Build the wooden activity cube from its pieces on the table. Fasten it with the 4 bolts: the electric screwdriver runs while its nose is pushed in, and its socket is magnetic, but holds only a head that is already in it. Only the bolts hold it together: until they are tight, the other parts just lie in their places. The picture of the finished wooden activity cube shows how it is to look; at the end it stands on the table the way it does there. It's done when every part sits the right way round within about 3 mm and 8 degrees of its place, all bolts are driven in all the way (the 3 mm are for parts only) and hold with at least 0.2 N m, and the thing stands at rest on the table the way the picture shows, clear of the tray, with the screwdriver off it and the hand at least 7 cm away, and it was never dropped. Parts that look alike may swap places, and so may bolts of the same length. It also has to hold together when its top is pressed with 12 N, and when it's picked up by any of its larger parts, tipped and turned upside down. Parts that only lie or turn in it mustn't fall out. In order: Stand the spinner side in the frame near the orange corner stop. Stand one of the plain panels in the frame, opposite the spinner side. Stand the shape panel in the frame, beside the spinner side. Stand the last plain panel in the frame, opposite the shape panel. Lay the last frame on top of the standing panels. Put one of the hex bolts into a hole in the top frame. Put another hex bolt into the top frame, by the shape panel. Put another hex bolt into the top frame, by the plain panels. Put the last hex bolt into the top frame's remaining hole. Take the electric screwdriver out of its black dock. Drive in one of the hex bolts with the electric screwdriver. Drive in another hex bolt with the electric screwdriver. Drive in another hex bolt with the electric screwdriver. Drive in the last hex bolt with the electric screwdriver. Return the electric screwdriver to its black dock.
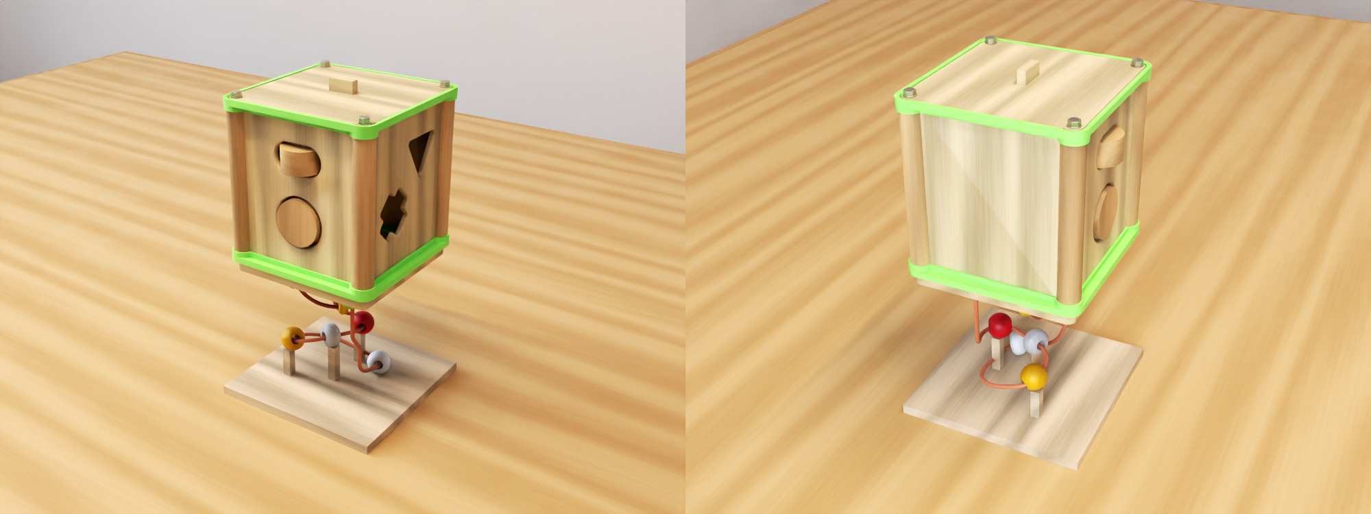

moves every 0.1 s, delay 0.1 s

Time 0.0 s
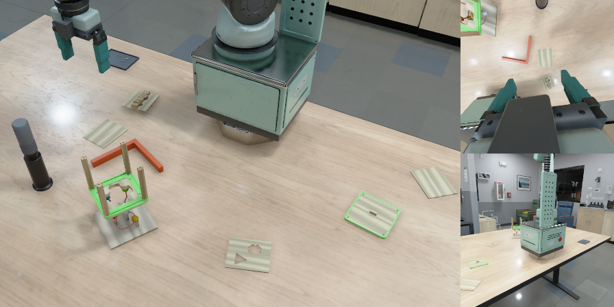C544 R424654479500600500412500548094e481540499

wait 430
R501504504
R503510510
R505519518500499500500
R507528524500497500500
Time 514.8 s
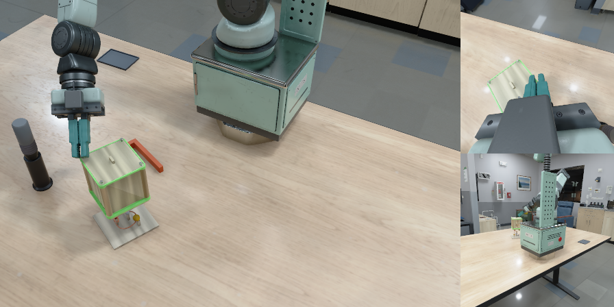C544 R431667417507564424400501491006e438575522

hold
hold
hold
hold
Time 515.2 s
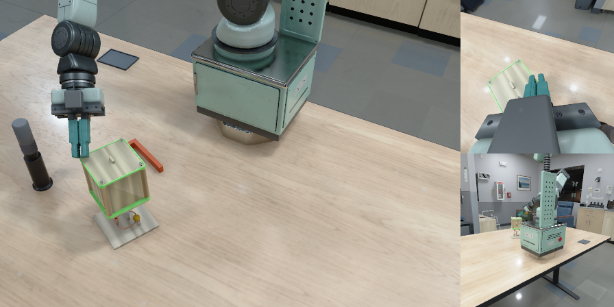C544 R431667417507564424400501491006e438575521

hold
R501501500499500500500
R501502501493500500500
R501501502486499500500
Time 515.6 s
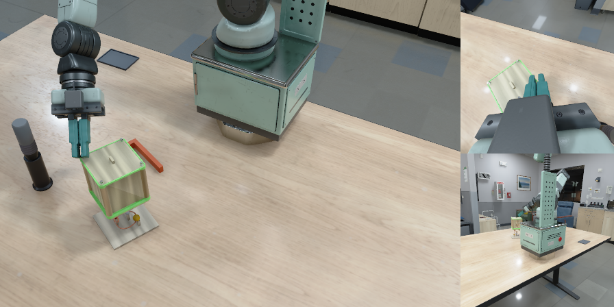C544 R431667417507564424400500491006e438576522

R500500503483499499500
R501500503482500498500
R500500503483500498500
R500500502484500498500
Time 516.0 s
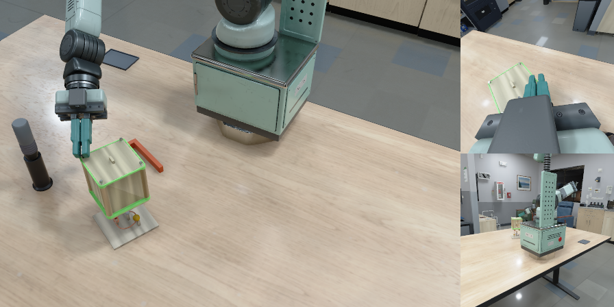C544 R431667418508545411400499491006e431603543

R500500501490500499500
hold
hold
hold
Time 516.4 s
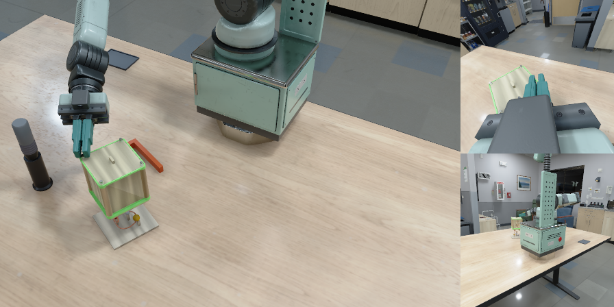C544 R431667419508531405400498491006e432620550

hold
hold
hold
hold
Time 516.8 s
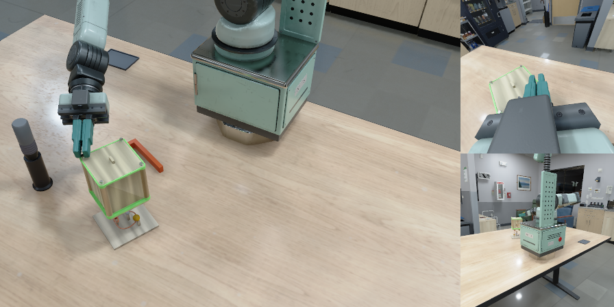C544 R431666418508531405400498491006e432619550

hold
hold
hold
hold
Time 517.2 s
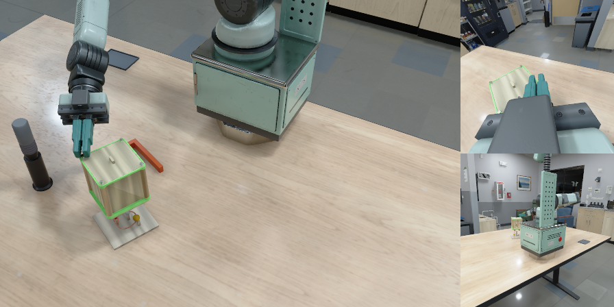C544 R431666418508531405400498491006e432619550

hold
hold
hold
R500500500500500500514
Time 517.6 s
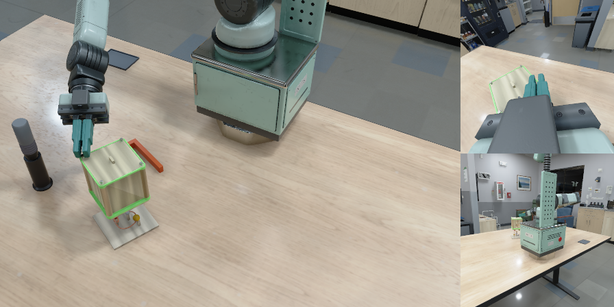C544 R431666418508531405400498491006e432619550

R500500500500500500506
hold
hold
hold
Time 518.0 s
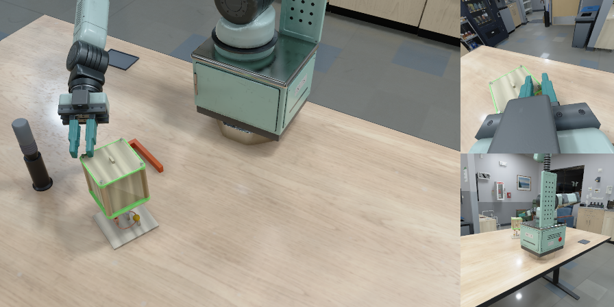C544 R431666418508531405400498491015e432619550

hold
hold
hold
hold
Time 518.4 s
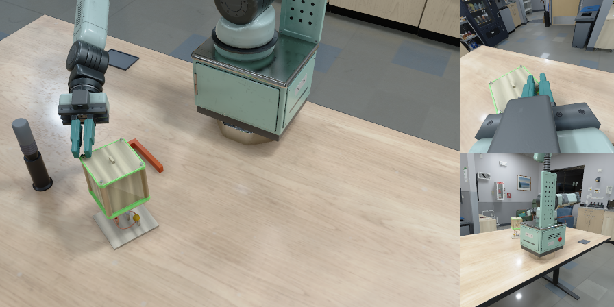C544 R431667418508531405400498491012e432619550

hold
hold
hold
hold
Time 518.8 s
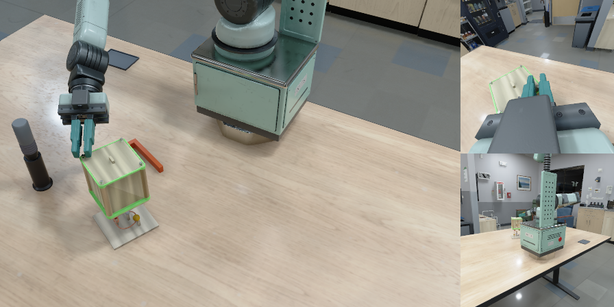C544 R431667418508531405400498491012e432619550

hold
hold
hold
hold
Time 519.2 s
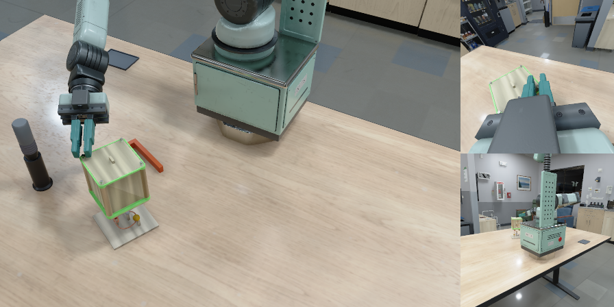C544 R431666418508531405400498491012e432619550

hold
hold
hold
hold
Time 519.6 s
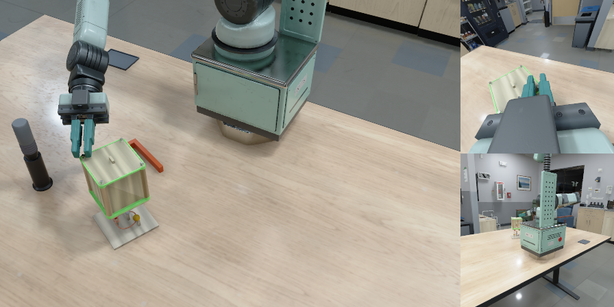C544 R431666418508531405400498491012e432619550

hold
hold
hold
hold
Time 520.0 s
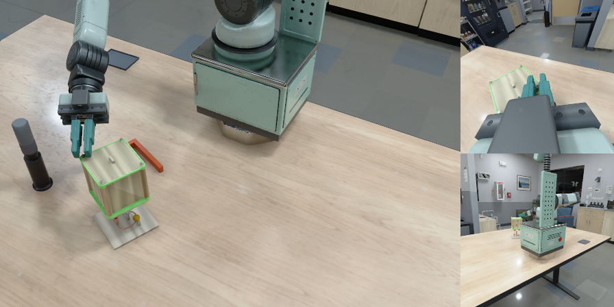C544 R431667418508531405400498491012e432619550

hold
hold
hold
hold
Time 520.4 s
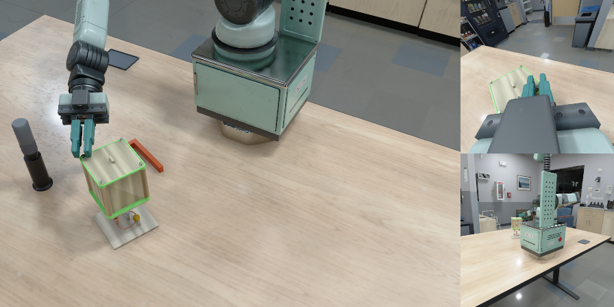C544 R431667418508531405400498491012e432619550

hold
hold
hold
hold
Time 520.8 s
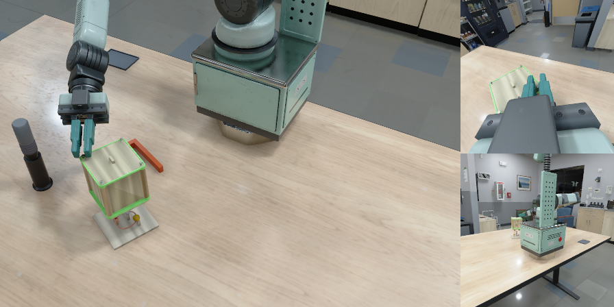C544 R431666418508531405400498491012e432619550

hold
hold
hold
hold
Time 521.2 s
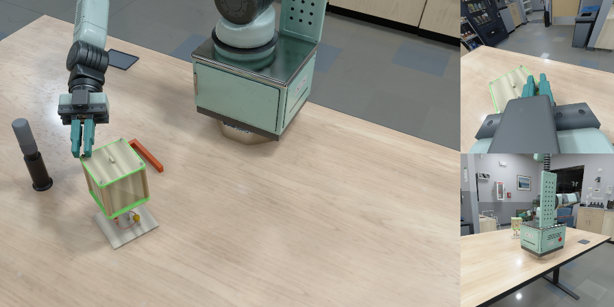C544 R431666418508531405400498491012e432619550

hold
hold
hold
hold
